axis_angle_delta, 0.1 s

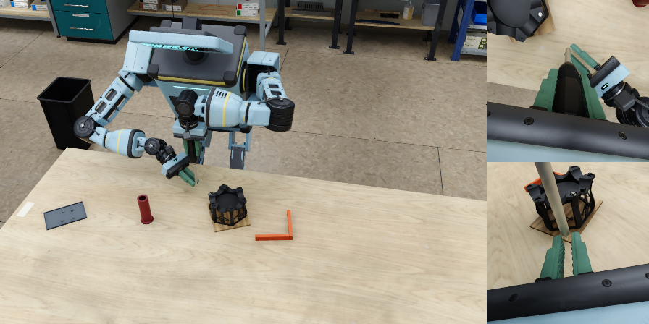R 416 50 842, 40 84 -37, 90 -43 2, 12. L 421 62 992, -1 0 -100, 0 -100 0, 28. Base. Camera 1744 590 2098, -75 -19 -64, -23 97 -3

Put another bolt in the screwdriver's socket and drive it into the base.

right position: 0.0 0.0 0.0
left position: 0.0 0.0 0.6; gripper: 0.0
base: 0.0 0.0 0.0
